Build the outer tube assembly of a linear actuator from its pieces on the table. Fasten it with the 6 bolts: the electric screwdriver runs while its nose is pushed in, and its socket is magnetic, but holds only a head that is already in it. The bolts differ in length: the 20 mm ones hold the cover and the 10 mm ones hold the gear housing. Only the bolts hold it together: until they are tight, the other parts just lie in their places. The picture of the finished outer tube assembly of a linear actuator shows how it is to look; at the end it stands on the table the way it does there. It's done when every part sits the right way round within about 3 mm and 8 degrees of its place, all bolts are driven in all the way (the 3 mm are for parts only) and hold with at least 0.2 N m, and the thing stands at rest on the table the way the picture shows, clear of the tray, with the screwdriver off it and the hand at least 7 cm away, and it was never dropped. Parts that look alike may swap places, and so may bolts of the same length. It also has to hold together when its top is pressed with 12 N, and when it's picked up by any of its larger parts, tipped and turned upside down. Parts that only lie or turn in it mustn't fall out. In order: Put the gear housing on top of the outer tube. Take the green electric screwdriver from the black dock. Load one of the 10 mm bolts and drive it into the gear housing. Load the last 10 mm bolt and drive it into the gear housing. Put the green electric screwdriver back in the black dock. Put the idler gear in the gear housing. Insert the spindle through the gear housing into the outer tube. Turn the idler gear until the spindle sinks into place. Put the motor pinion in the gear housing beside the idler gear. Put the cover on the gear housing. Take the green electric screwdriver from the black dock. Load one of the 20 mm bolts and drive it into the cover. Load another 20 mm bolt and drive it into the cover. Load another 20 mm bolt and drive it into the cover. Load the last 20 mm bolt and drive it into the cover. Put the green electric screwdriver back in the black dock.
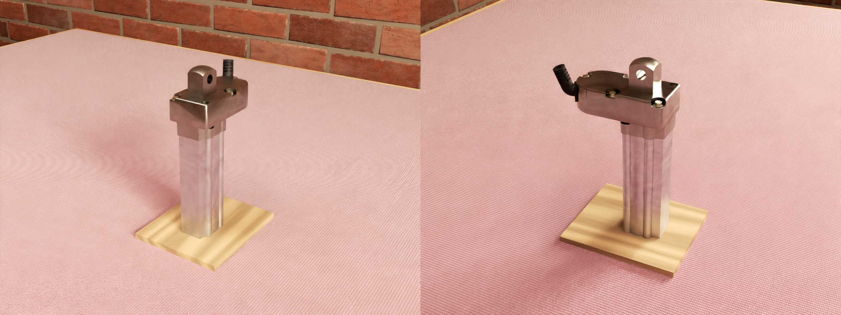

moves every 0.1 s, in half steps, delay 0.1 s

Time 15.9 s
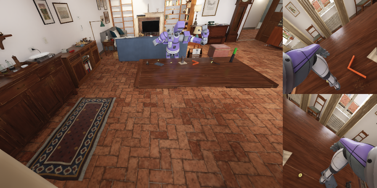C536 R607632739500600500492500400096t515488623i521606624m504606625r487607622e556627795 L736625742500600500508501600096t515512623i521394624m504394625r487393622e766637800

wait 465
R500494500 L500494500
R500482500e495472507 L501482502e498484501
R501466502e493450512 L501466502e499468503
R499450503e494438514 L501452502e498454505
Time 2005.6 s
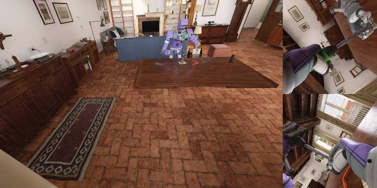C536 R658652757596474486483490402000t519541606i519553607m507544563r490543557e601690857 L649613743458512410590491457000t514461623i518453624m507460576r490461573e741647803

R501512502 L500498500
R501518502
R501516502t500504497 Li505525486
hold
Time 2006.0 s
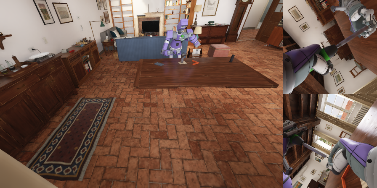C536 R658655757596474486483490402000t519541606i519554608m507545563r490543557e603691858 L649613743458512410590491457000t514461623i518453624m507460576r490461573e741647803

R500502500
hold
Rt500502500i501497498
L500498500500500500500
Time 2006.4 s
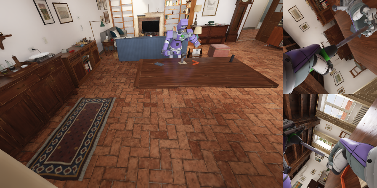C536 R658656757596474486483490402000t519542604i519553608m507544563r490543557e603691858 L649613743458512410590491457000t514461623i517453624m507460576r490461573e741647803

hold
hold
hold
hold
hold
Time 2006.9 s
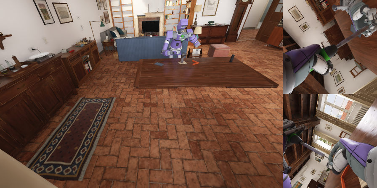C536 R658656757596474486483490402000t519543605i519553607m507545563r490543557e603691858 L649613743458512410590491457000t514461623i517453624m507460576r490461573e741647803

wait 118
Lt509475489
hold
hold
hold
Lt509474488
hold
hold
hold
hold
R494502501 L502496499
R479506503 L504488496
R466514499500498504500t499501500 L514484484
R462524481503492516500t499494502i499506500m500500503r500499503 L531494464500500500500
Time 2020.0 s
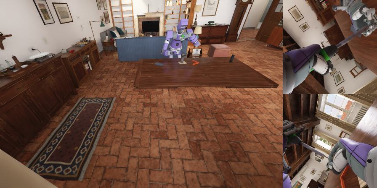C536 R656657757596474486483490402000t519543605i519553607m507545563r490543557e603692859 L649612743458512410590491457000t514461623i517453624m507460576r490461573e741646803

R464530462506488526500t498482503i498517501m500498507r500499505 L548510447
R469532451508484530500t497476503i497520501m500499508r500497507 L553522440
R473532451507484532500t498481500i497518500m500499507r500498507 L546528448
R474532448508484534500t499489499m500501505 L529534468
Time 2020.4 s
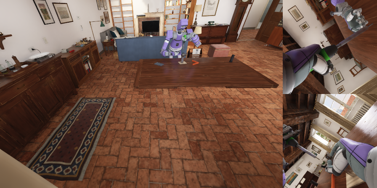C536 R649663751599490493492492401013t517528608i518567608m507543569r490541561e597685851 L658613733458512410590491457000t514461623i517453624m507460576r490461573e745645804

R475532450508484534500 L511530490
R478528451508486534500i500501500 L504518498
R481526456506488530500 Lt508474488
R486520467505490524500
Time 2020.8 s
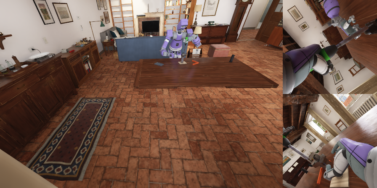C536 R645670742599511504505496400028t516517607i516577608m507544574r490540566e595674836 L662619729458511410590491457000t514461623i517453624m507460576r490461573e746648805

R491514478504492518500
R495506489
hold
hold
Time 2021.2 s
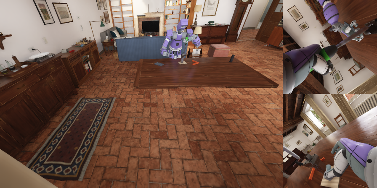C536 R642674735596526512512500401029t516517607i516577608m507544574r490540566e596666828 L662619729458511410590491457000t514461623i517453624m507460576r490461573e746648805

hold
hold
hold
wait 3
Rt501499502i500502504m499500502
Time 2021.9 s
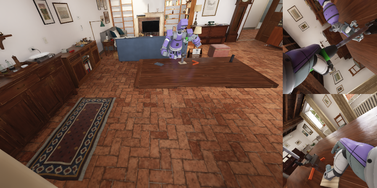C536 R642674735596526511512500401029t516517607i516577608m507544574r490540566e596666828 L662619729458511410590491457000t514461623i517453624m507460576r490461573e746648805

Rt502493511i500510513m499501517r500498509
Rt502483516i502520516m498520540r499507535
Rt499475513i503521512m498544545r497533553
Rt500479506i505516504m499555533r498560544
